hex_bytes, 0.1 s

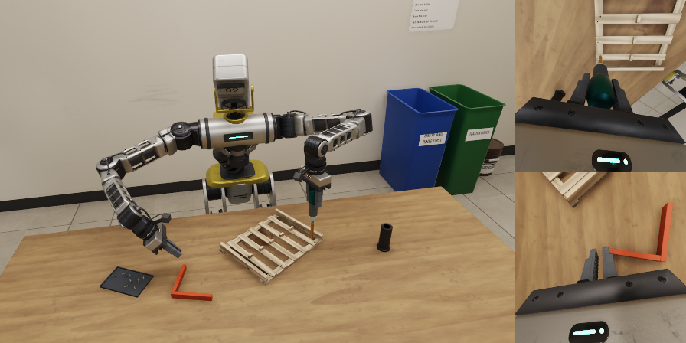R -303 861 962, 59 80 9, 23 -6 -97, 10. L 169 731 1056, 0 100 0, -49 0 87, 37. Base. Camera 931, -2 50 87, 100 4 0

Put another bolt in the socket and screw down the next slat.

6D77E277D8376DE7E1E917F7802818800800800C0A800800800
